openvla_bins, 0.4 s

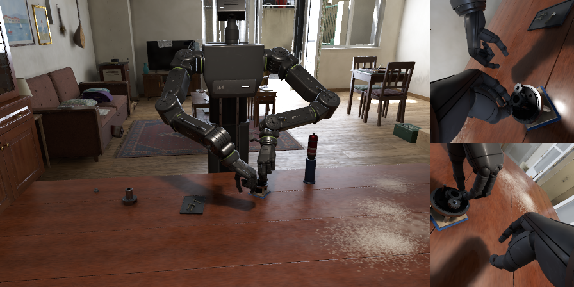R 106 159 1097, 2 94 33, 96 7 -25, 15, tips 12 20 104, 13 59 105, 5 37 62, -8 34 55, -18 33 50. L 183 125 1185, 13 96 23, 38 -26 89, 7, tips 14 -30 104, 20 -49 105, 5 -49 105, -8 -35 50, -18 -34 45. Base. Camera 582, -1 -94 -33

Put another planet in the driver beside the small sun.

128 128 128 128 128 128 48 128 128 128 128 128 128 128 128 128 128 128 128 128 128 128 128 128 128 138 145 147 9 127 128 128 128 128 128 128 130 127 128 128 128 128 128 128 128 128 128
